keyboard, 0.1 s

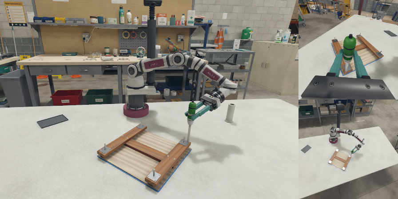R 187 343 702, -81 40 -43, -47 0 88, 31. Camera 1278, 1 36 93, 100 -2 0

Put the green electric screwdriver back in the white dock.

> x31
